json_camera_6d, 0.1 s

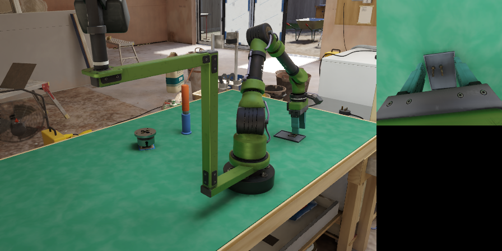R 470 12 1430, 11 95 30, -61 30 -74, 64. Camera 596, -3 -93 -37
{"arm": {"position": [0.470, 0.012, 1.430], "rotation": [0.787, 0.102, -0.608, -0.607, 0.302, -0.735], "gripper": 0.064}}

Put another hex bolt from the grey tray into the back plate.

{"arm": {"position": [0.472, 0.017, 1.430], "rotation": [0.782, 0.104, -0.615, -0.614, 0.300, -0.730], "gripper": 0.024}}
